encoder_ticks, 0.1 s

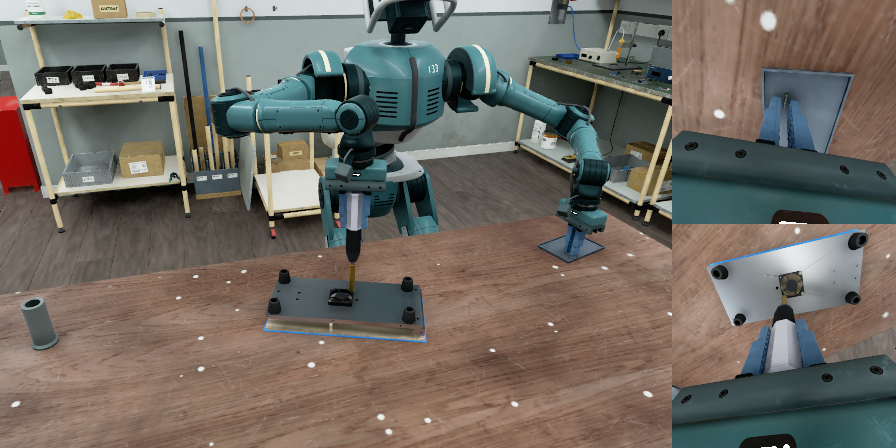R joints 90 51 -81 96 -89 99 65, 484 -267 213, 0 -1 -100, -35 -94 1, 29. L joints 43 62 -56 101 -112 85 -52, 426 342 18, 0 -1 -100, -100 -7 0, 10. Torso joints 357. Base. Camera 1293 -551 656, -85 26 -47, 29 96 1
3072,2633,1123,3136,1032,3173,2784,29,2535,2748,1406,3195,776,3009,1458,10,357,0,0,2048

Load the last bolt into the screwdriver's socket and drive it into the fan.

3067,2634,1122,3138,1029,3166,2783,0,2534,2745,1405,3191,772,3006,1457,10,357,0,0,2048
